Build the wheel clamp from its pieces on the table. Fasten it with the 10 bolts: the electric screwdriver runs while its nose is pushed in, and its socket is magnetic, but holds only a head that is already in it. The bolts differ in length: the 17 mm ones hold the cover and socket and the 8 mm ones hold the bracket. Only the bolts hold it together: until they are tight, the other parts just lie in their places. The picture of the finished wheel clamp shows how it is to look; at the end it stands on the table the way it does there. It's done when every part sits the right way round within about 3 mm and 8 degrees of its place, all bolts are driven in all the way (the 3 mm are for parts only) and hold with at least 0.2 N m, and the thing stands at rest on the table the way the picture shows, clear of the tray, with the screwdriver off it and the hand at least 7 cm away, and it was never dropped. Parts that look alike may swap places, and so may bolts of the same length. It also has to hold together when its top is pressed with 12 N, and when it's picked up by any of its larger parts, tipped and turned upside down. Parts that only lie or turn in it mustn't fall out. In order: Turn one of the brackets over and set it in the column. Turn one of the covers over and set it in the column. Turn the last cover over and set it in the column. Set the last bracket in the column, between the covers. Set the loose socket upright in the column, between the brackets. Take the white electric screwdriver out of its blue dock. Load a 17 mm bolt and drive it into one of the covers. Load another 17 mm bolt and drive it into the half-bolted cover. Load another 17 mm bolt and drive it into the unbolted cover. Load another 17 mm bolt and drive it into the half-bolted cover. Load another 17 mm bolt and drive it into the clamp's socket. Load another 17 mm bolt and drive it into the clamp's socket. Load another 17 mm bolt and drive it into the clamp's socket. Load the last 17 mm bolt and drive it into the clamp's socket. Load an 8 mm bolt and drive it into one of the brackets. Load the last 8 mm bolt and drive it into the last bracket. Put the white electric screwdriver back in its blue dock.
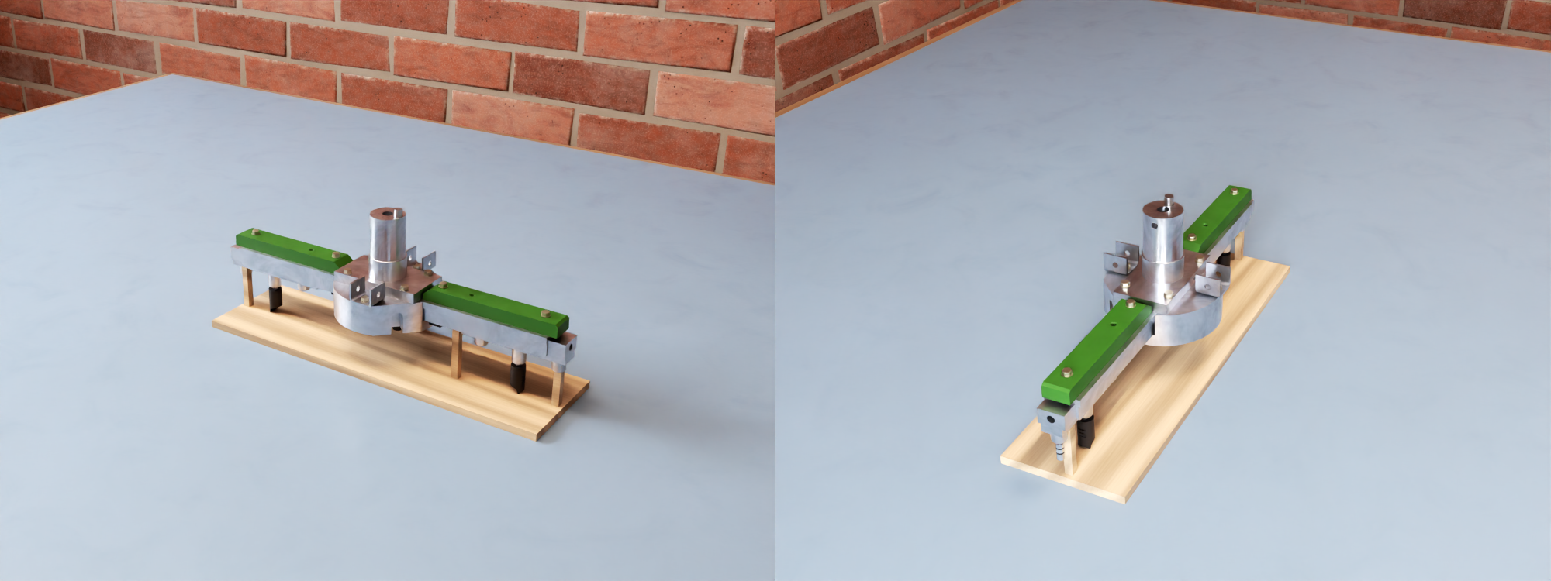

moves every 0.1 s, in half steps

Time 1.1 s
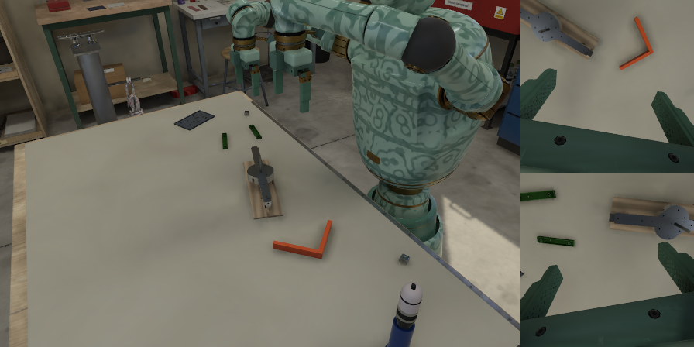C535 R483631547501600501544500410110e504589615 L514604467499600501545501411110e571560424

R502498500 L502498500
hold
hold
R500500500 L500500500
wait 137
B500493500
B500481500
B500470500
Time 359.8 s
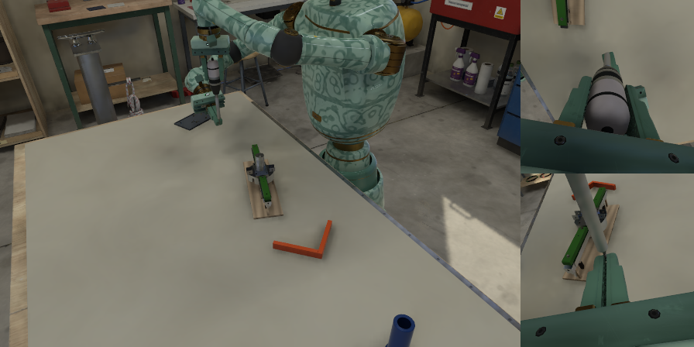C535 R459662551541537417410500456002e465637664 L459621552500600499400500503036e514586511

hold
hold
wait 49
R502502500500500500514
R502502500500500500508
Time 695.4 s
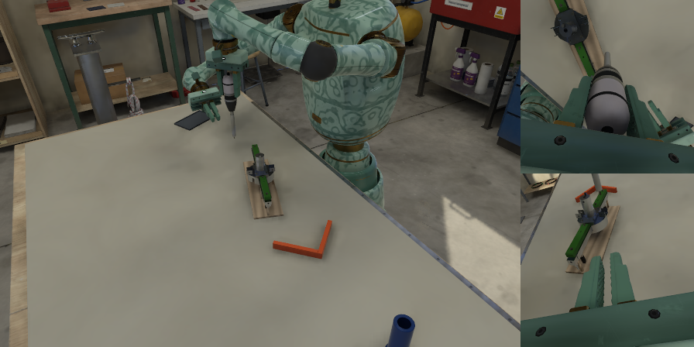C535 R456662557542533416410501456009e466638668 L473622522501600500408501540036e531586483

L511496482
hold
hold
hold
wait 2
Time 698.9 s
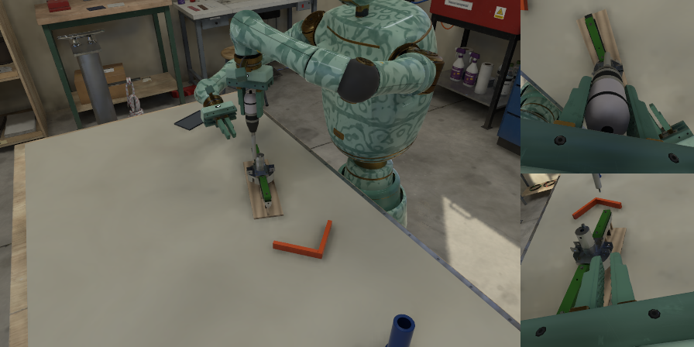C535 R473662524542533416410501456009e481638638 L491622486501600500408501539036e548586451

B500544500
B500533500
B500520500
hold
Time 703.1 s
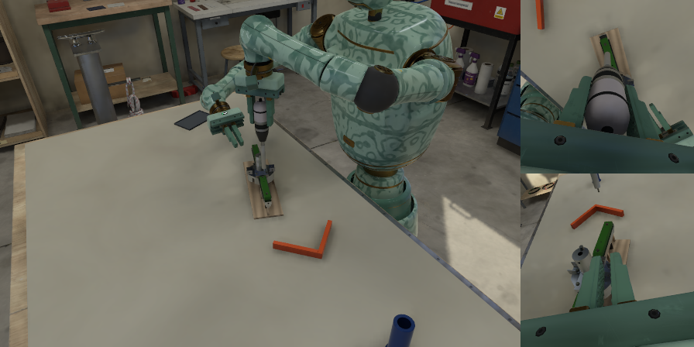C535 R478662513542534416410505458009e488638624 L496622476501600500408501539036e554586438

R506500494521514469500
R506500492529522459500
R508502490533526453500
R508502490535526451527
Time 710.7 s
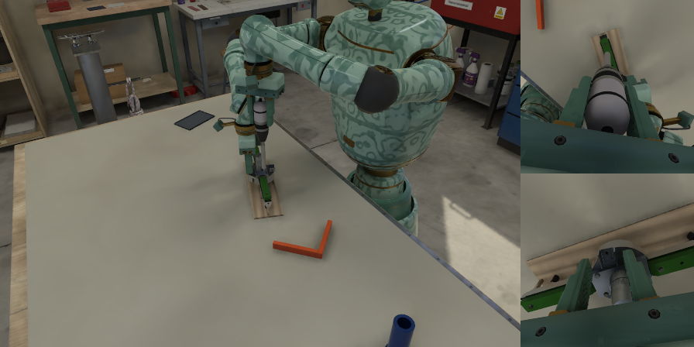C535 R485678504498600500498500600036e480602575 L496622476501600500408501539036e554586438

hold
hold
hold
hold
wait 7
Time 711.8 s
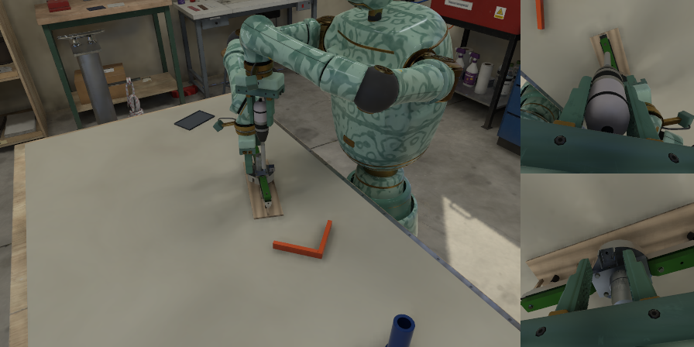C535 R485678504498600500498500600036e480602575 L496622476501600500408501539036e554586438

hold
hold
hold
hold
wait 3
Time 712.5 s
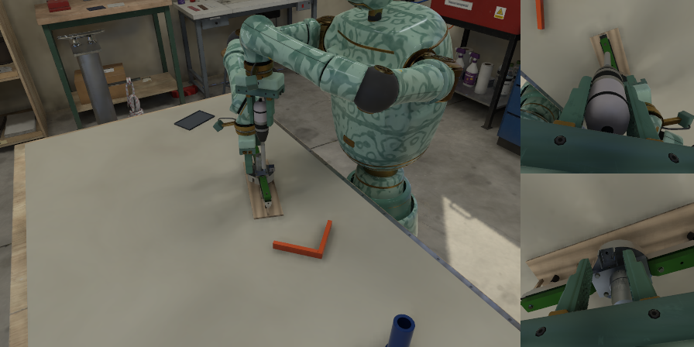C535 R485678504498600500498500600036e480602575 L496622476501600500408501539036e554586438

hold
hold
hold
hold
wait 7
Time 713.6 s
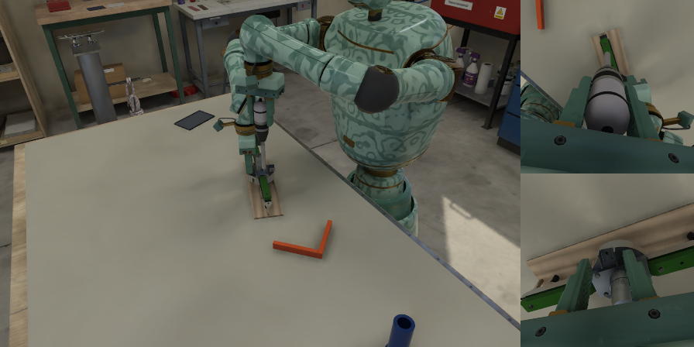C535 R485678504498600500498500600036e480602575 L496622476501600500408501539036e554586438

hold
hold
hold
hold
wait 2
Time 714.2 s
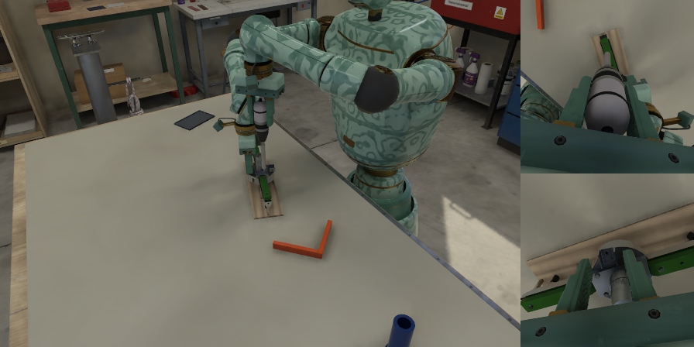C535 R485678504498600500498500600036e480602575 L496622476501600500408501539036e554586438

hold
hold
hold
hold
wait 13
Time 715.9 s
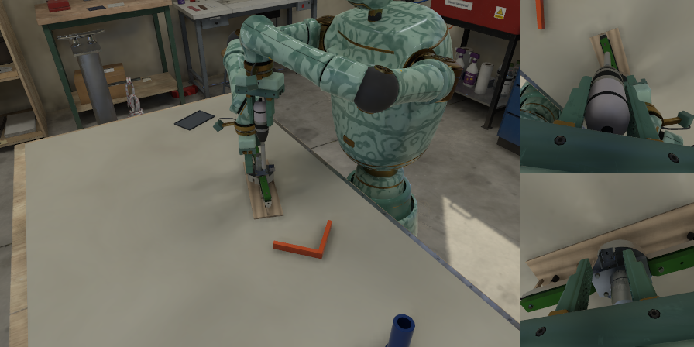C535 R485678504498600500498500600036e480602575 L496622476501600500408501539036e554586438

hold
hold
hold
hold
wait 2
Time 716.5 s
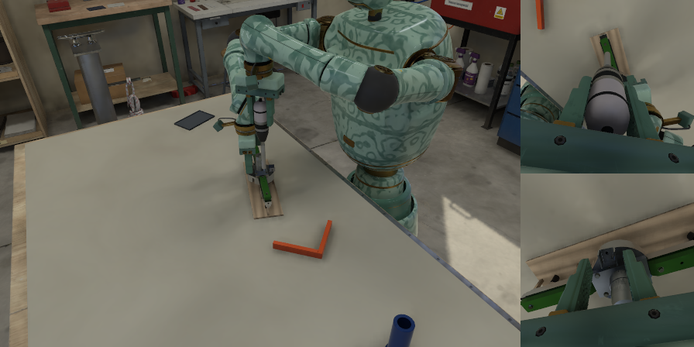C535 R485678504498600500498500600036e480602575 L496622476501600500408501539036e554586438

hold
hold
hold
hold
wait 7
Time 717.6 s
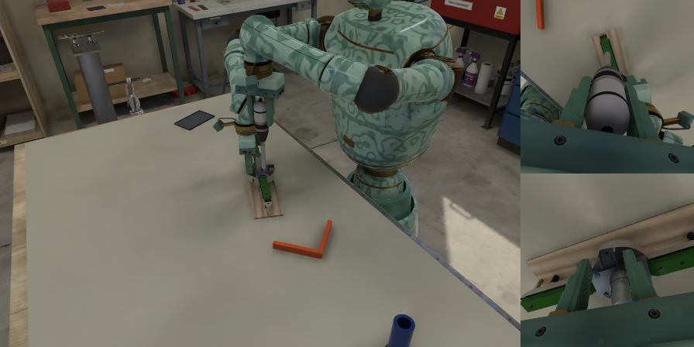C535 R485678504498600500498500600036e480602575 L496622476501600500408501539036e554586438

hold
hold
hold
hold
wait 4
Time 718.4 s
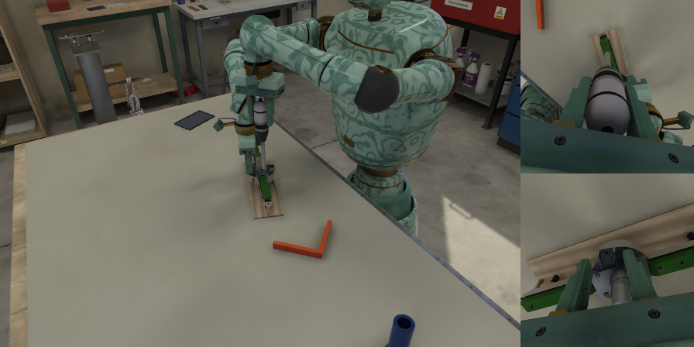C535 R485678504498600500498500600036e480602575 L496622476501600500408501539036e554586438

hold
hold
hold
hold
hold
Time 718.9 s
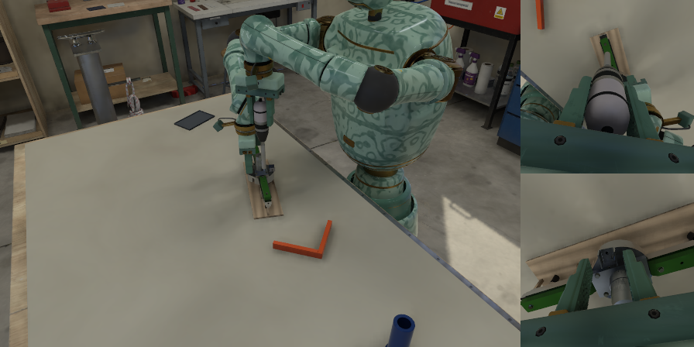C535 R485678504498600500498500600036e480602575 L496622476501600500408501539036e554586438

hold
hold
hold
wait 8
R502500500
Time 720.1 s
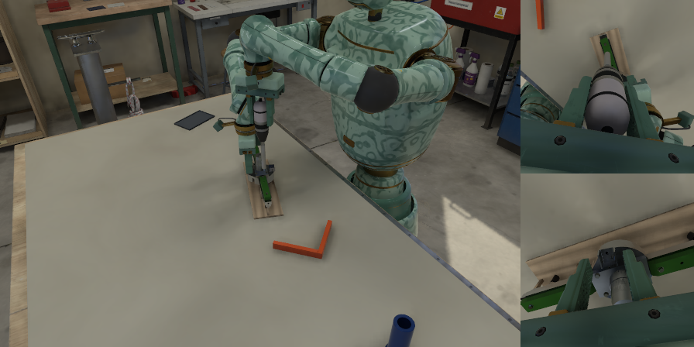C535 R485678504498600500498500600036e480602575 L496622476501600500408501539036e554586438

R502508500
R500516502
R500518502498498500500
R500514500
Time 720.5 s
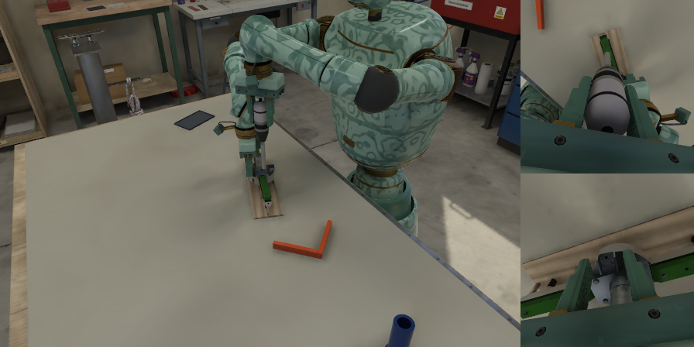C535 R485682505498600499497501600036e480604575 L496622476501600500408501539036e554586438

hold
hold
R502498502500500500464
hold
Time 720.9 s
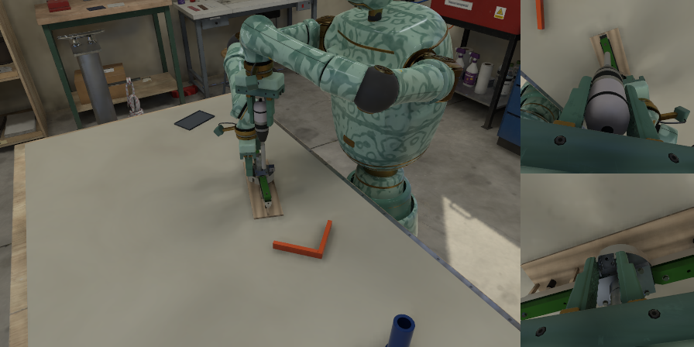C535 R485682505498600499497501600019e480604575 L496622476501600500408501539036e554586438

hold
hold
hold
hold
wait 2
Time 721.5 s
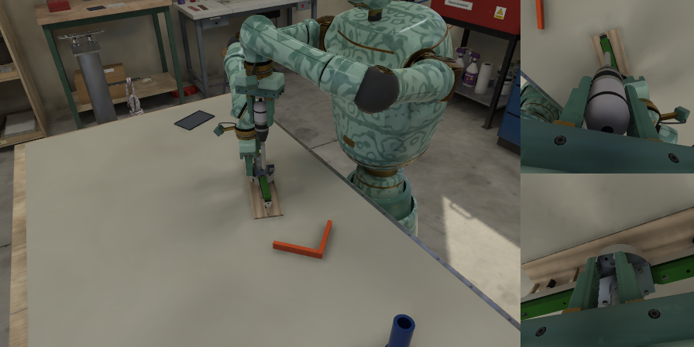C535 R485682505498600499497501600019e480604575 L496622476501600500408501539036e554586438

hold
hold
hold
hold
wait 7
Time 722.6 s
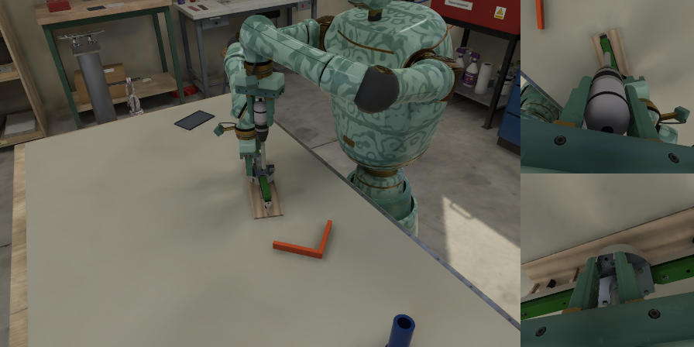C535 R485682505498600499497501600019e480604575 L496622476501600500408501539036e554586438

hold
hold
hold
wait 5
R500498500500498500500
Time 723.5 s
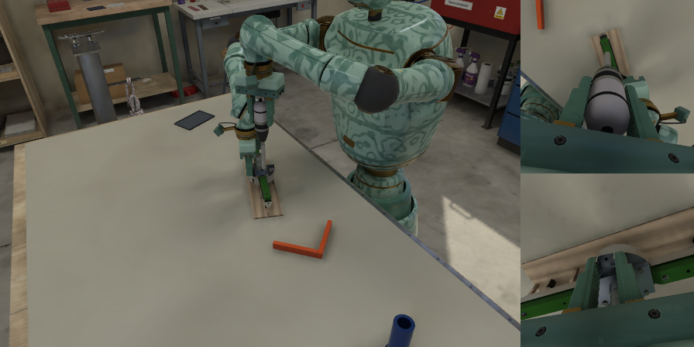C535 R485682505498600499497501600019e480604575 L496622476501600500408501539036e554586438

R500496500498494500500
R502496500498490500500
R502498500496488500500
R502500500496490500500
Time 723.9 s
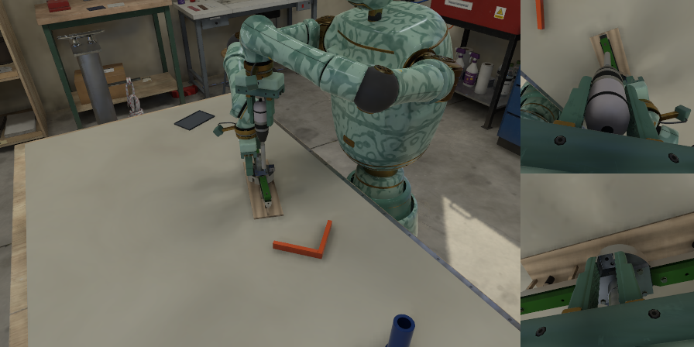C535 R485682504498600497490502600019e480604576 L496622476501600500408501539036e554586438

R500502500498492500500
hold
hold
hold
hold
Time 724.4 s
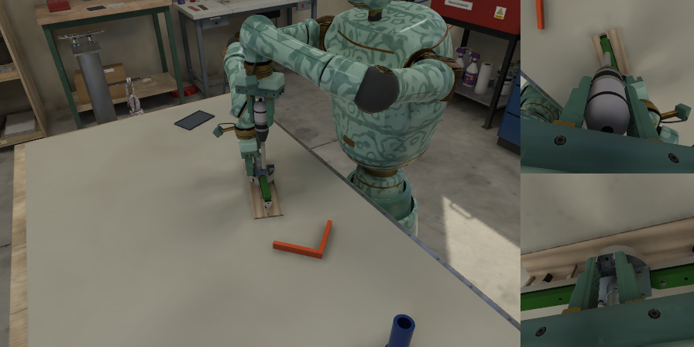C535 R485682505499600497487503599019e480604576 L496622476501600500408501539036e554586438

hold
hold
hold
hold
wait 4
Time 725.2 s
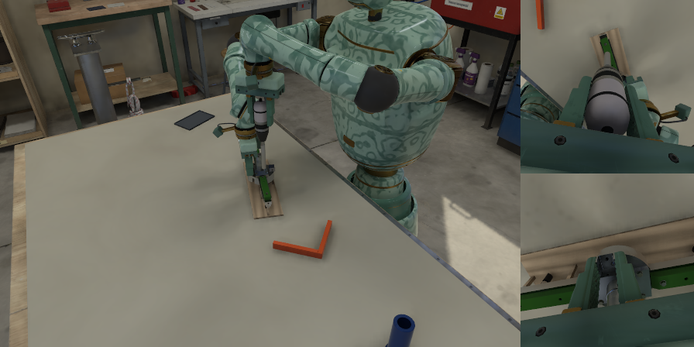C535 R485682505499600497487503599019e480604576 L496622476501600500408501539036e554586438

hold
hold
hold
hold
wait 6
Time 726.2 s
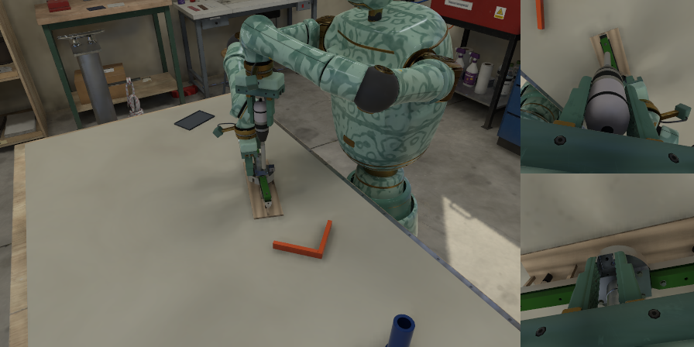C535 R485682505499600497487503599019e480604576 L496622476501600500408501539036e554586438

hold
hold
hold
hold
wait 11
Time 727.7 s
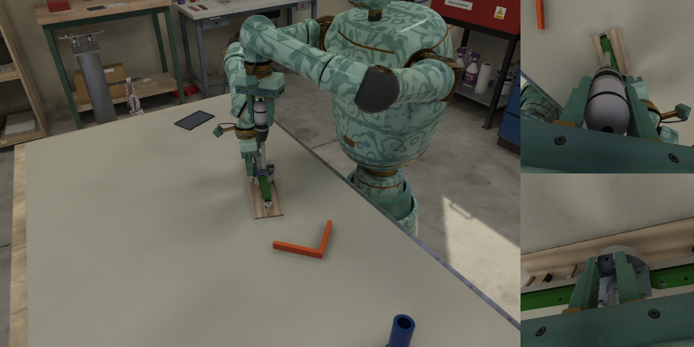C535 R485682505499600497487503599019e480604576 L496622476501600500408501539036e554586438

hold
hold
hold
hold
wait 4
